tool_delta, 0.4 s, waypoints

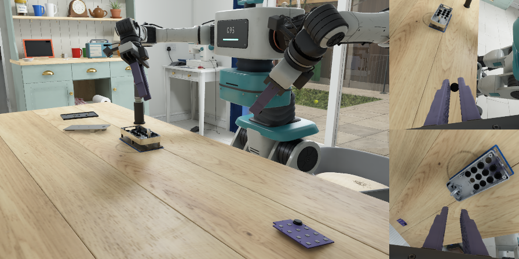R -162 191 1158, 29 82 -50, 27 43 86, 25. L 153 167 847, -34 70 63, 57 -38 73, 17. Base. Camera 1112, 0 26 97, 100 0 0

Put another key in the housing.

R449478456534471503500 L635537547476538488494 B500500500
